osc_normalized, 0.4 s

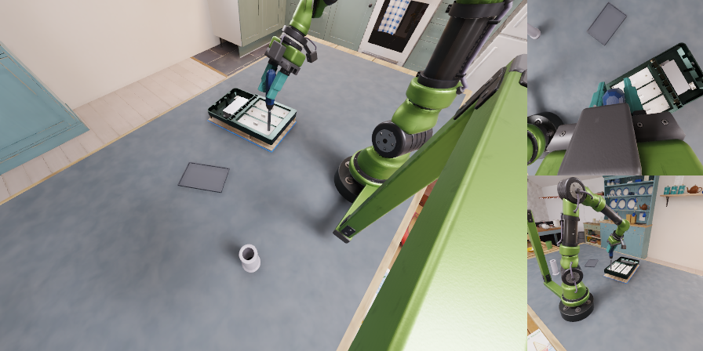R 355 63 210, 14 54 -83, 98 -20 3, 32. Camera 27 448 533, 36 -41 -84, -75 -67 0

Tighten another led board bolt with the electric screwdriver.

[0.000, 0.002, 0.001, 0.000, 0.000, 0.000, 1.00]
